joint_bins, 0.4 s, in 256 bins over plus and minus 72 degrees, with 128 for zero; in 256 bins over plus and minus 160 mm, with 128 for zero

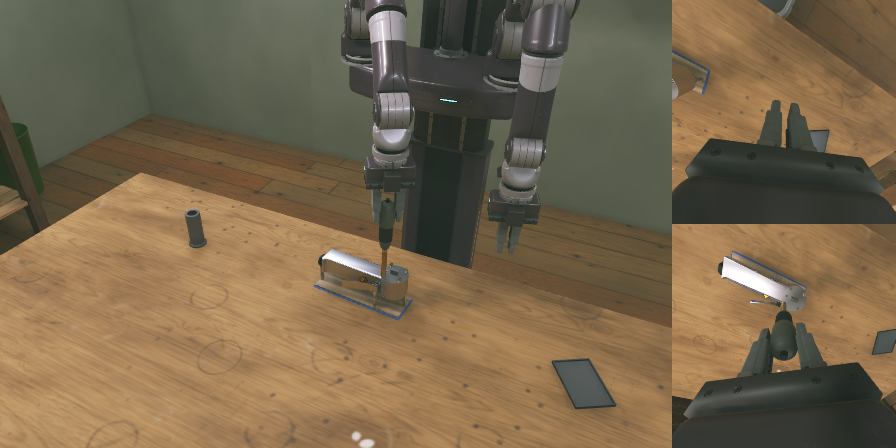R joints -32 43 35 58 -1 44 0, 474 64 255, 0 -1 -100, -53 85 -1, 34. L joints 19 34 44 98 -2 5 2, 352 290 172, 0 0 -100, -32 95 0, 13. Torso joints 868. Base. Camera 1332 421 861, -72 -40 -56, -48 88 -1

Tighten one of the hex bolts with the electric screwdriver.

128 128 128 128 128 128 128 0 128 128 128 128 128 128 128 34 128 128 128 128
